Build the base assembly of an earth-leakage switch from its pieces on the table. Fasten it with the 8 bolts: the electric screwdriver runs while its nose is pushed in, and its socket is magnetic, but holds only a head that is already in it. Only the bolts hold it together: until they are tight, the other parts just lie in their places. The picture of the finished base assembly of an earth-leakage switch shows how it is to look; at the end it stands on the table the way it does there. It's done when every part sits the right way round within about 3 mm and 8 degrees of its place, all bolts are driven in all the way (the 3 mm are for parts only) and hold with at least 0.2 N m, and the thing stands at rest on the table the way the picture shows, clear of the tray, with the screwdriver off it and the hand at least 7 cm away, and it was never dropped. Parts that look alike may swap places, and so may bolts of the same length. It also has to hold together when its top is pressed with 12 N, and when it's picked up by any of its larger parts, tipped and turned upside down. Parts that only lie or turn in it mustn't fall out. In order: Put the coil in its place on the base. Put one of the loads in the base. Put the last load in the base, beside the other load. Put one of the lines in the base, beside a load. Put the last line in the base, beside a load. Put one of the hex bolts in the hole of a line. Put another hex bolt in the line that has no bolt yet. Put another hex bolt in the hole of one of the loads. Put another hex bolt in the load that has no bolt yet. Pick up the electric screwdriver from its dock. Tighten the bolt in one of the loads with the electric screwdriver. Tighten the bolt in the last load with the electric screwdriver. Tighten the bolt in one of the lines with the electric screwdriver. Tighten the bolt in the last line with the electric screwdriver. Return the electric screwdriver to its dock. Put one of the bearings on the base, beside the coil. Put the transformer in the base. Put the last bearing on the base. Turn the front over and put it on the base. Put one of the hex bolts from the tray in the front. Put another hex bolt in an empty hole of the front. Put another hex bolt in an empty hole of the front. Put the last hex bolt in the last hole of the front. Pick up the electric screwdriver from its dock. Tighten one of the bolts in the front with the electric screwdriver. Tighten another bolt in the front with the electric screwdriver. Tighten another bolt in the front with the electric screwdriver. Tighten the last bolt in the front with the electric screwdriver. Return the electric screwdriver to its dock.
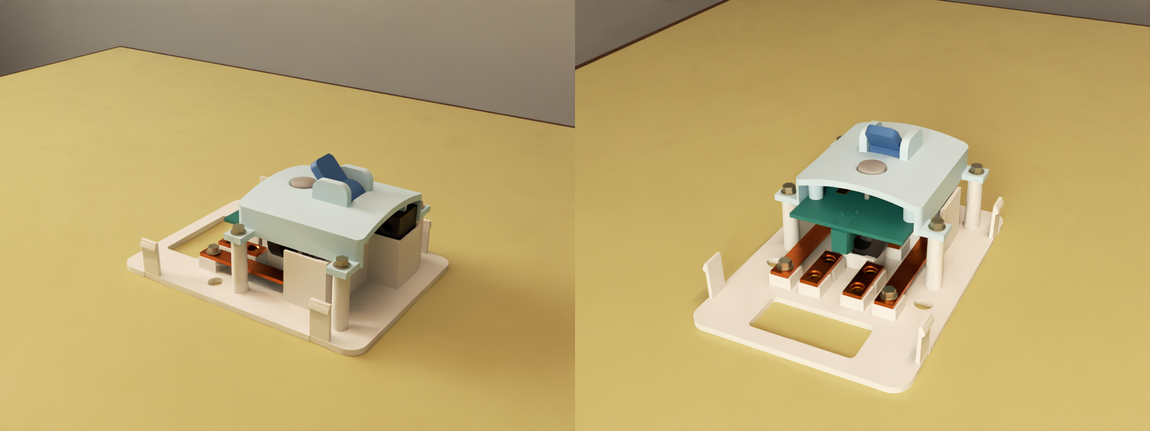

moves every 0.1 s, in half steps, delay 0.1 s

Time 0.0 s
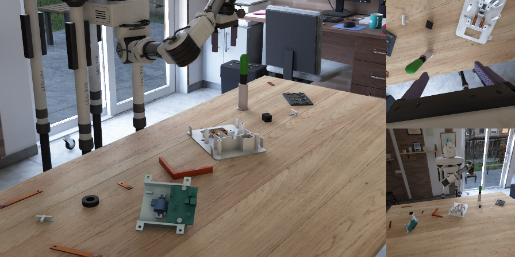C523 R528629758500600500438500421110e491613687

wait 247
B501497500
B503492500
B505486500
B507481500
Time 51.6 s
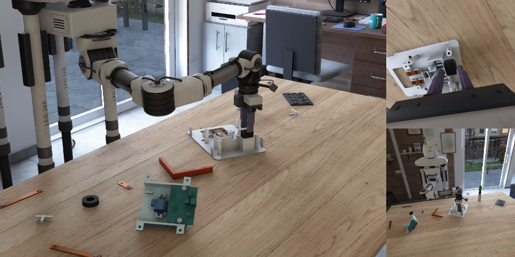C523 R544678679500600500538500408033e474631622

R500492500
hold
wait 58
R500496500
R500484500e502482501
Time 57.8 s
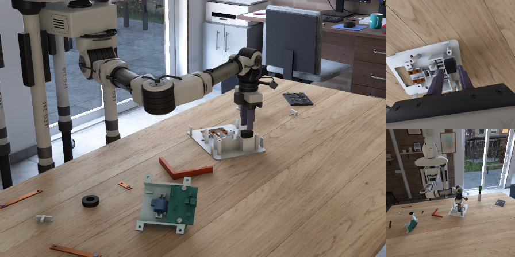C523 R544677679500600500538500408033e475630622

R500468500e502464501
R500454500e502452501
R499448502e502446501
R500442500e502440501
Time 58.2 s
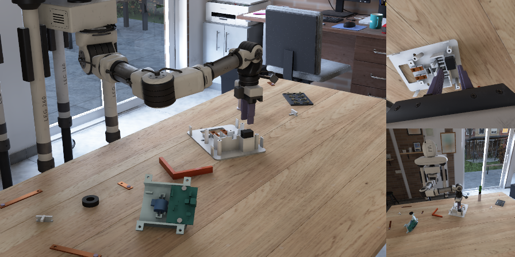C523 R544670679500600500538500408033e475624622

R500438500e502438501
R500440500e500440500
R500450500e499448502
R500462500
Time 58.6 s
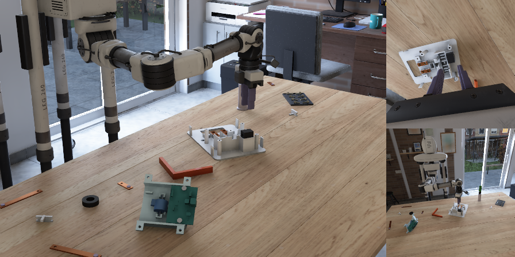C523 R543657679500600500538500408033e475611622

R500476500e501476503
hold
hold
hold
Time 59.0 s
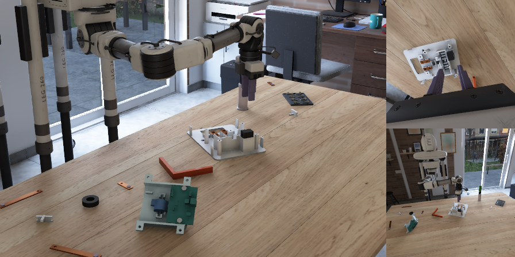C523 R543652679500600500538500408033e475605622

hold
hold
hold
B500501500
B500503500
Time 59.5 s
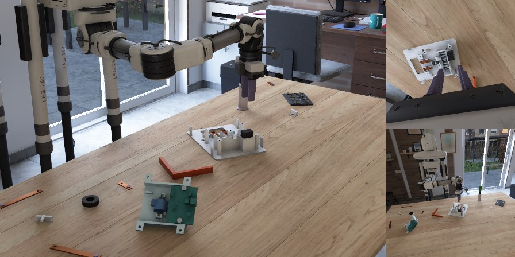C523 R544652679500600500538500408033e475605622

B500507500
B500510500
B500514500
B500517500
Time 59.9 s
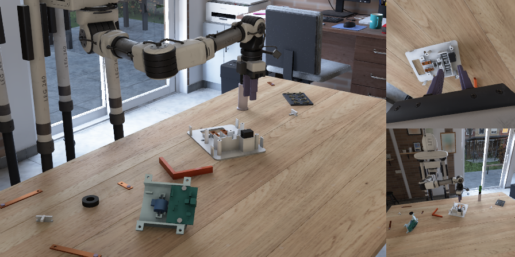C523 R546652683500600500538500408033e477605625

B500520500
B500522500
B500525500
B500528500
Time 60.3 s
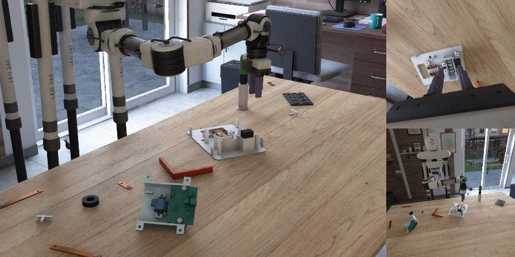C523 R551652689500600500538500408033e481605630

B500531500
B500534500
B500536500
B500537500
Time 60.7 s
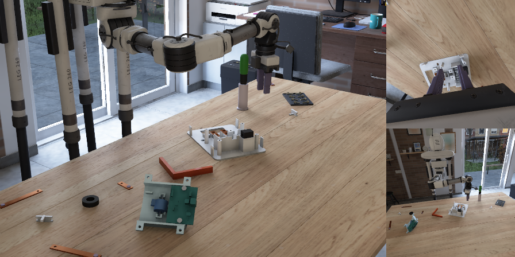C523 R560652700500600500538500408033e490605641

B500539500
B500541500
B500543500
B500543501
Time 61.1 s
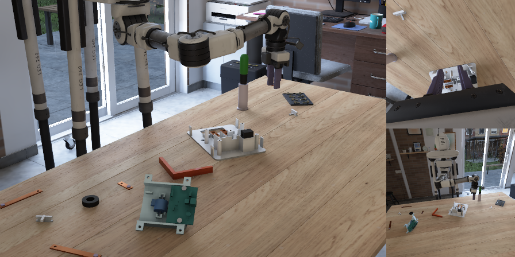C523 R572652715500600500538500408033e503605658

B500544501
B500545500
B500546499
B500545500
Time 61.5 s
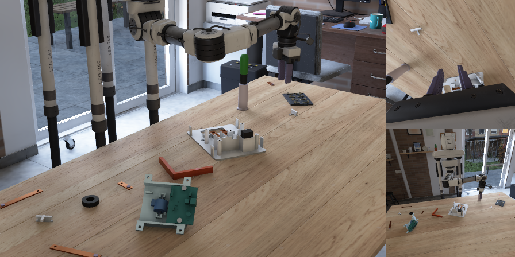C523 R582652729500600500538500408033e512605669

B500545500
B500545500
B500545500
B500543501
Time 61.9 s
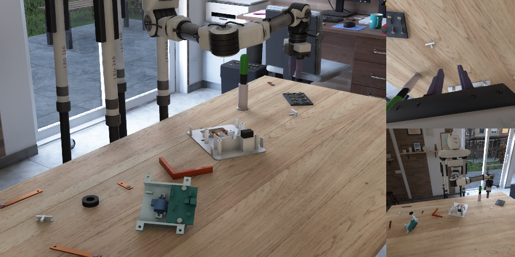C523 R596652746500600500538500408033e527605689

B500542500
B500541500
B500539500
B500537500
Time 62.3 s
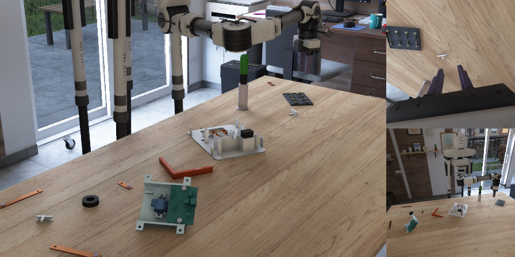C523 R605652759500600500538500408033e535605699

B500536500
B500534500
B500531500
B500528500
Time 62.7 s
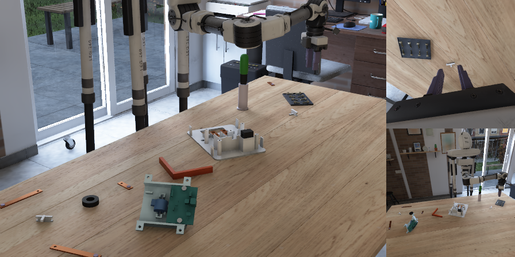C523 R616652772500600500538500408033e547605714

B500525500
B500523500
B500520500
B500517500
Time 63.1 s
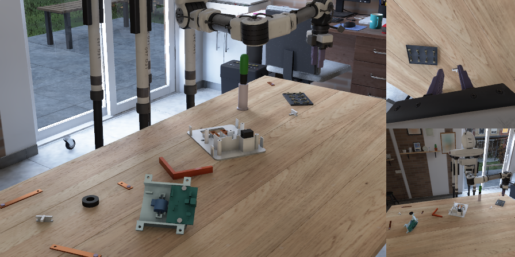C523 R621652779500600500538500408033e552605721

B500513500
B500510500
B500507500
hold
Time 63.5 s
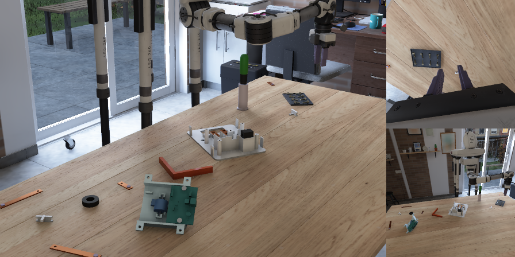C523 R625652783500600500538500408033e556605725

hold
hold
hold
hold
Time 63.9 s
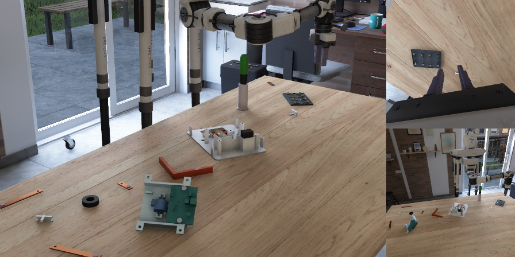C523 R625652783500600500538500408033e556605726

hold
hold
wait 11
Re498482499
Re497452498
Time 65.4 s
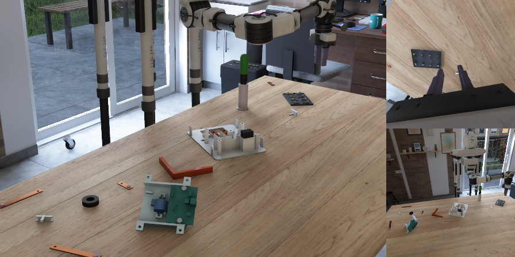C523 R625652783500600500538500408033e556604726

Re494428499
Re493424505
Re494426510
Re494422515
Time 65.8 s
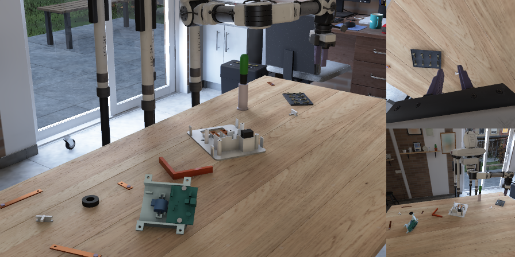C523 R625652783500600500538500408033e555588727

Re496422519
Re496428523
Re497430526
Re499450522
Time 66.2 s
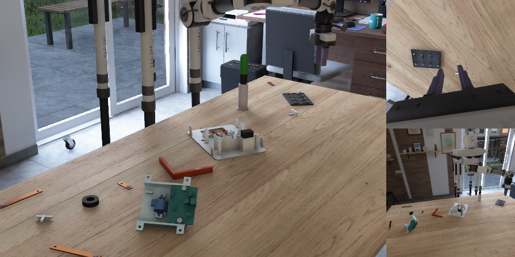C523 R625652783500600500538500408033e554576730

hold
hold
hold
hold
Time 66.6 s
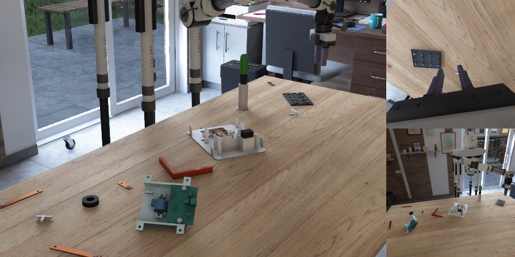C523 R625652783500600500538500408033e554569733

hold
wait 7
R496502507500496500500
R493506517500492500500e504514498
R487512534500484500500e511534493
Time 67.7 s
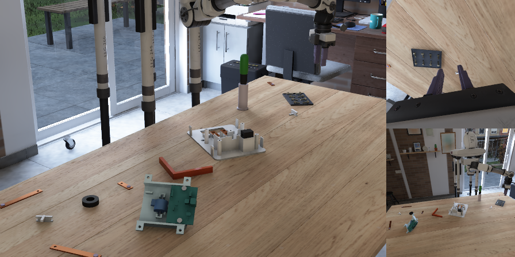C523 R624652784500600500540500408033e554570733

R480516551500476500500e519552490
R472522569500468500500
R464528583500462500500
R461530593500458500500
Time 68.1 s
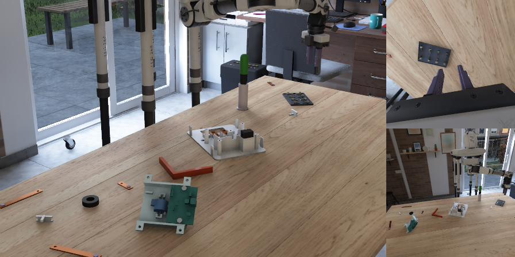C523 R618657799500600500561500420033e560579733

R462530594500456500500
R464532595500456500500
R463532596500456500500e548518548
R461532595502456501500
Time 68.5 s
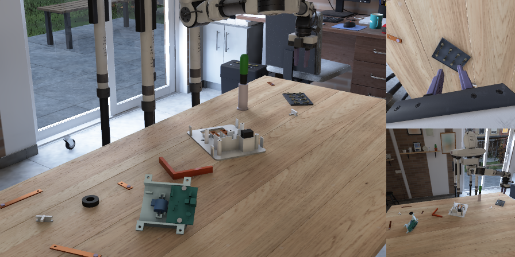C523 R610664820500600500583500444033e570584742

R462530594502456501500e548518557
R462530591500456500500
R462530591500454500500
R462532594500454500500e543524573
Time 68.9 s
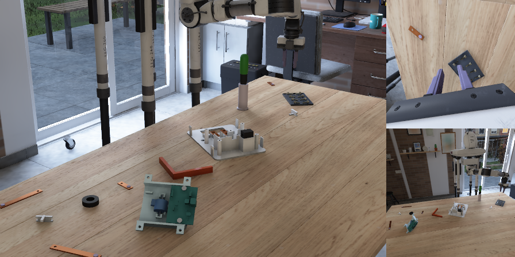C523 R602670840500600500597500475033e580588755

R463532596500456500500
R461530595502456501500e538524582
R463528592502458501500
R468528581501462498500
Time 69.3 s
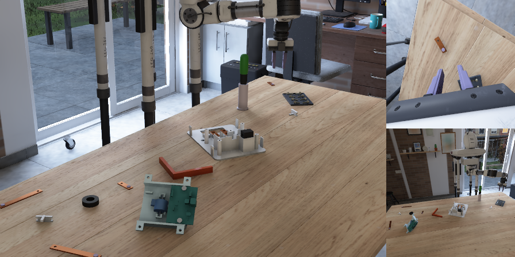C523 R594677860499600500600501508033e588594773

R472528569501466498500
R477530552500476500500e511518553
R486534533500486500500
R493530517502492501500
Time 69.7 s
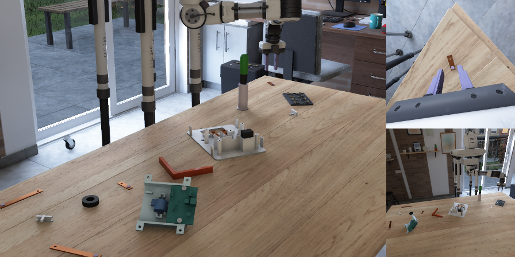C523 R589684872500600499596500527033e591599786

R499524506
R500516500
hold
R500500500
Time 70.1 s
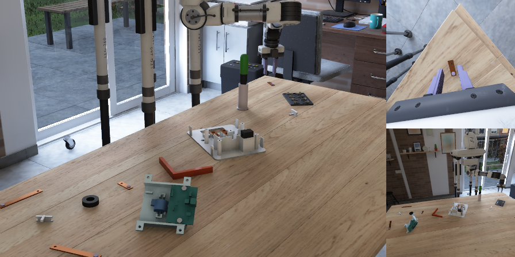C523 R588687872499600500596501528033e592601786

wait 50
R500504500
R500512500
R502522501
R502530501
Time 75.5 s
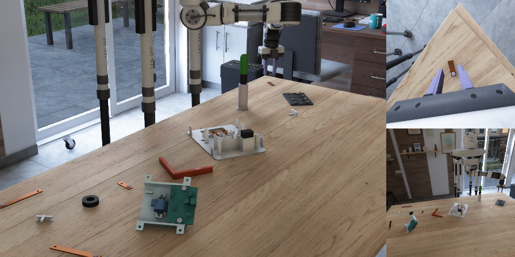C523 R589689872499600500596501528033e592603787

R500534500
R500532500
R500526500
R500518500
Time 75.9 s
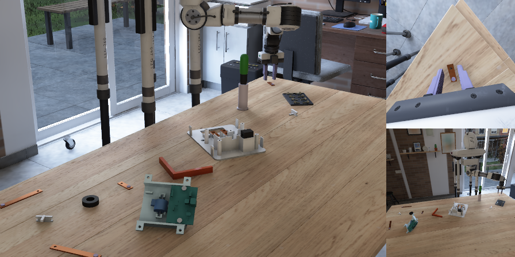C523 R589696873499600500596501528033e592607787

R502512501e501498505
R500508500
R500504500
hold
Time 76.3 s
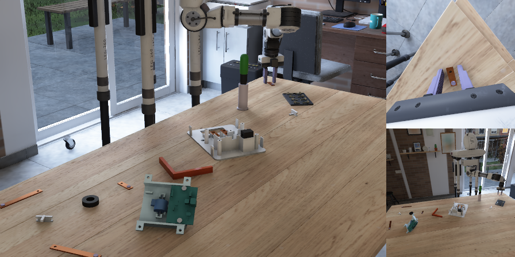C523 R589698873499600500596500528033e592607788

hold
hold
R500500500500500500467
hold
hold
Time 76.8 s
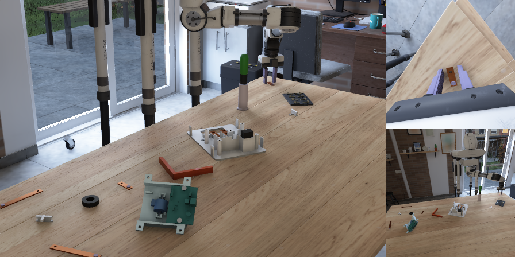C523 R589699873499600500596500528025e592607788

hold
hold
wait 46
R500492500
R500482500
